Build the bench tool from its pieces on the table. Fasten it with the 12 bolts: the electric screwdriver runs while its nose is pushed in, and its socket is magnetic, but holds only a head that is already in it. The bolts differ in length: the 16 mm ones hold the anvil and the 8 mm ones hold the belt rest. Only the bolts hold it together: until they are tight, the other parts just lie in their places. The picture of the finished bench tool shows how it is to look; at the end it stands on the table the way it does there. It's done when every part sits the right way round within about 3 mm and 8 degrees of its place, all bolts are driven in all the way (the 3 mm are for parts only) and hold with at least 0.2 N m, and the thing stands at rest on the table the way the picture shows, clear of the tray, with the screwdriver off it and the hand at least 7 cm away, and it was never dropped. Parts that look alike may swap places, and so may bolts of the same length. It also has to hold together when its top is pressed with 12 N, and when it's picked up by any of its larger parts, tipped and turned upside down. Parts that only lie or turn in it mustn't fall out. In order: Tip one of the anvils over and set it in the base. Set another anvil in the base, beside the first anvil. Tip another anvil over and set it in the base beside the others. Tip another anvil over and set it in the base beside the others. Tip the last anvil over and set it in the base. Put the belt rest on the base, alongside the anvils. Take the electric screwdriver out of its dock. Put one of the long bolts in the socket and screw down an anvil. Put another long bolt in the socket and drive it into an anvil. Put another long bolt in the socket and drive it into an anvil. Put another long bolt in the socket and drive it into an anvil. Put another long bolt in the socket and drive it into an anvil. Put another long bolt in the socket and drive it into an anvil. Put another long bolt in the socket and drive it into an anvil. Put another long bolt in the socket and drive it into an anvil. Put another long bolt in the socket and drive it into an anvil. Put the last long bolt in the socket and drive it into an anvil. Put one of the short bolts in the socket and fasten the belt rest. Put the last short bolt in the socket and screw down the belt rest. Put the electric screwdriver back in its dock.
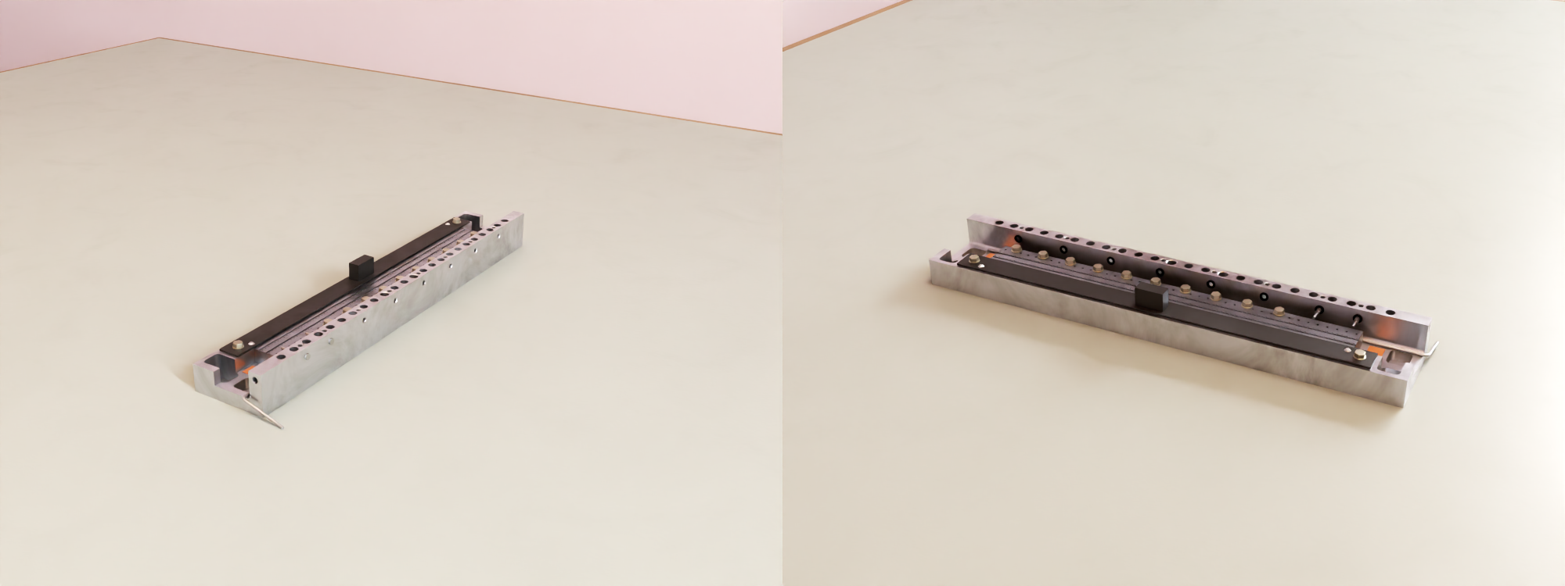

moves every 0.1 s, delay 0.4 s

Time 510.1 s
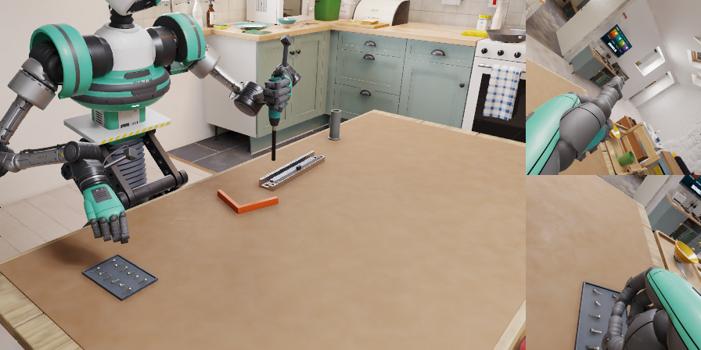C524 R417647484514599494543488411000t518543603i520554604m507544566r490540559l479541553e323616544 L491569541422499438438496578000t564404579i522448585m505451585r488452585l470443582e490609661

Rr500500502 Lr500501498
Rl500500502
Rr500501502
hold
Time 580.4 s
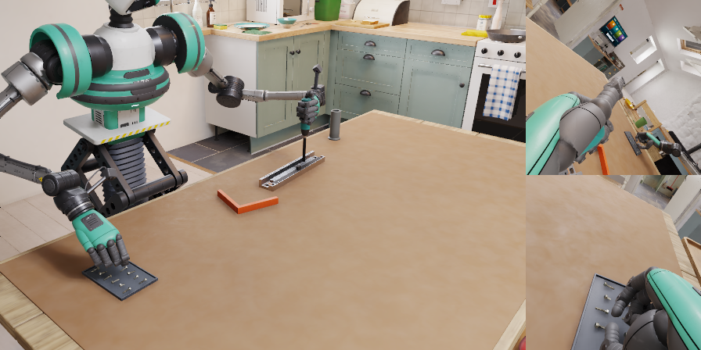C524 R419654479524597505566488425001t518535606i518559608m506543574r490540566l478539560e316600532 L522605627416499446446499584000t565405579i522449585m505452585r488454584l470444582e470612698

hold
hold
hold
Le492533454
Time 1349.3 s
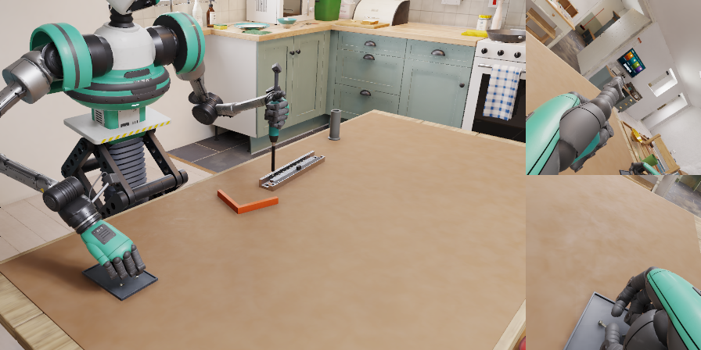C524 R427654471519596519578497437001t517535606i518559608m507544574r490541566l478539559e327591518 L497596587433498426426500567000t565404579i521455580m505457581r489464577l471450577e449626690

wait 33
L499501499
L498503498
L499503498
L500502499
L500502500
L500502500
L500502500
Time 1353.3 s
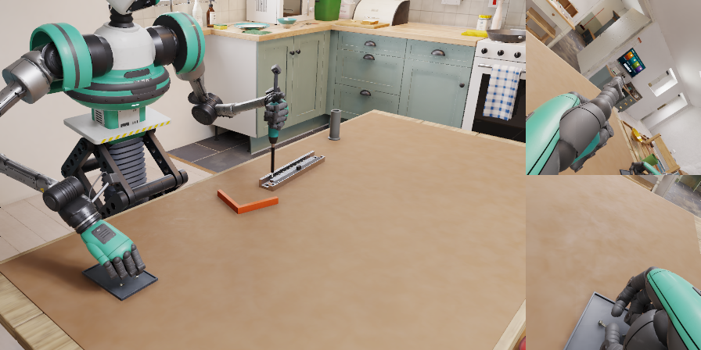C524 R427654471519596519578497437001t517535606i518559608m507544574r490541566l478539559e327591518 L497598587433498426426500567000t565404579i521455580m505457581r489464577l471450577e448626690

L500502500
L500502500
L499502500
L499502500
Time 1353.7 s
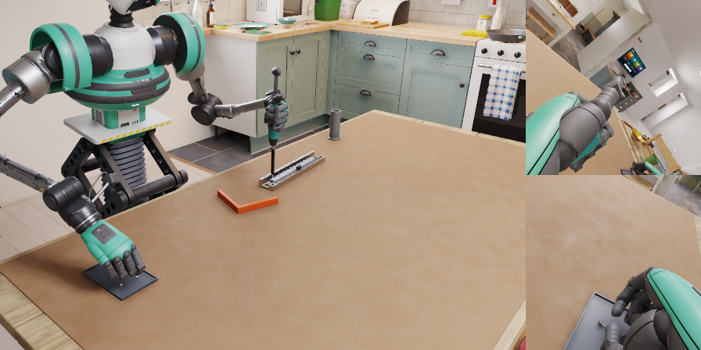C524 R427654471519596519578497437001t517535606i518559608m507544574r490541566l478539559e327591518 L497599586433498426426500567000t565404579i521455580m505457581r489464577l471450577e448626689

L500503500
L501503500
L500502501
L500501501
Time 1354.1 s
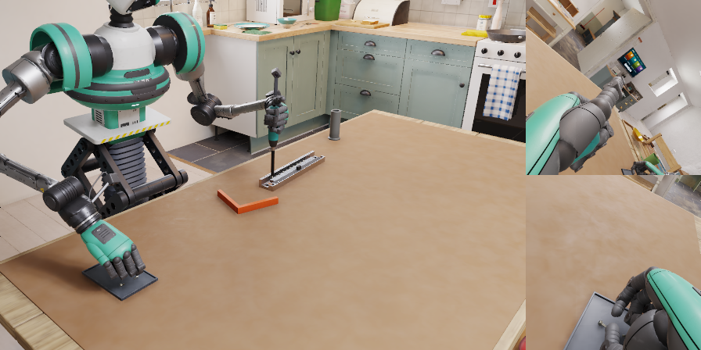C524 R427654471519596519578497437001t517535606i518559608m507544574r490541566l478539559e327591518 L497600586433498426426500567000t565404579i521455580m505457581r489464577l471450577e448626689

L500499500
hold
hold
hold
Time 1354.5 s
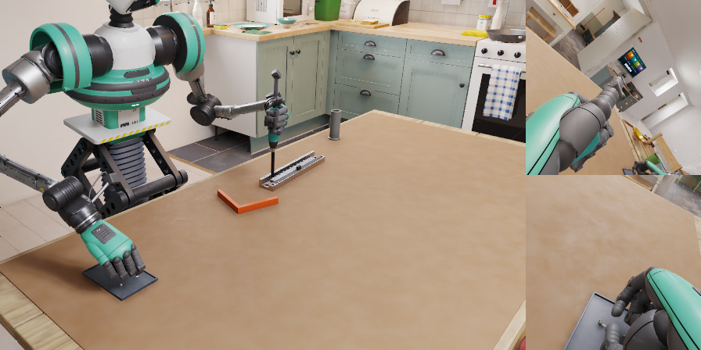C524 R427654471519596519578497437001t517535606i518559608m507544574r490541566l478539559e327591518 L497601587433498426426500567000t565404579i521455580m505457581r489464577l471450577e447626689

hold
hold
hold
hold
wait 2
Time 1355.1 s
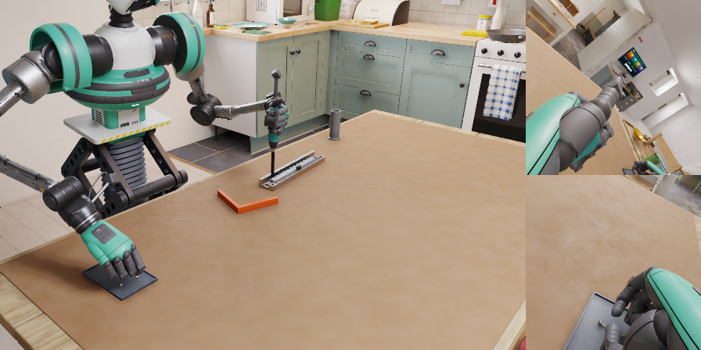C524 R427654471519596519578497437001t517535606i518559608m507544574r490541566l478539559e327591518 L497601586433498426426500567000t565404579i521455580m505457581r489464577l471450577e447626689

L500500500
L500502500
L499503500
L499504500
L500504500
hold
L501503501
L501503501
L501504500
hold
